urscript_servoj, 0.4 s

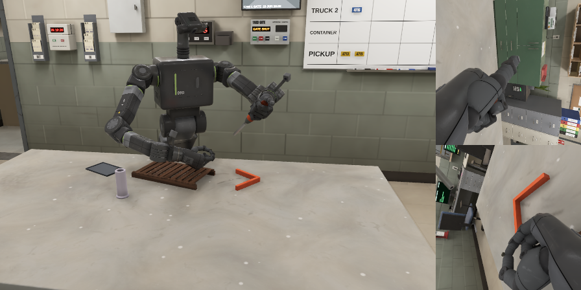R joints 47 32 -48 70 126 -57 29, 527 -50 108, -42 90 5, 80 40 -46, 0, tips 18 39 106, 19 52 108, 6 45 63, -10 43 56, -22 42 51. L joints 76 11 -41 49 92 -36 85, 761 3 354, 23 -93 28, -80 -2 59, 0, tips 68 -94 80, 22 -38 70, 5 -32 59, -11 -31 59, -28 -41 71. Torso joints 250. Base. Camera 1906 -591 618, -88 36 -31, 38 92 -1
servoj([0.8281, 0.5513, -0.8450, 1.2207, 2.1943, -0.9964, 0.4991]) # right
rq_move(255) # right
set_thumb([0.018, 0.039, 0.106]) # right
set_index([0.019, 0.052, 0.108]) # right
set_middle([0.006, 0.045, 0.063]) # right
set_ring([-0.010, 0.043, 0.056]) # right
set_little([-0.022, 0.042, 0.051]) # right
servoj([1.3190, 0.1945, -0.7141, 0.8505, 1.6087, -0.6233, 1.4755]) # left
rq_move(255) # left
set_thumb([0.068, -0.094, 0.080]) # left
set_index([0.022, -0.038, 0.070]) # left
set_middle([0.005, -0.032, 0.059]) # left
set_ring([-0.011, -0.031, 0.059]) # left
set_little([-0.028, -0.041, 0.071]) # left
set_torso([0.250])
set_base([0.000, 0.000, 0.0000])

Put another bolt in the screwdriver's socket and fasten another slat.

servoj([0.8669, 0.5346, -0.9381, 1.2957, 2.1426, -0.7563, 0.8707]) # right
set_thumb([0.018, 0.043, 0.104]) # right
set_index([0.020, 0.048, 0.105]) # right
set_ring([-0.011, 0.043, 0.056]) # right
set_little([-0.021, 0.042, 0.051]) # right
servoj([1.3218, 0.1950, -0.7174, 0.8494, 1.6060, -0.6261, 1.4817]) # left
set_thumb([0.065, -0.095, 0.080]) # left
set_index([0.023, -0.041, 0.064]) # left
set_middle([0.005, -0.035, 0.055]) # left
set_ring([-0.011, -0.033, 0.055]) # left
set_little([-0.028, -0.041, 0.069]) # left
set_base([0.000, 0.000, 0.0003])
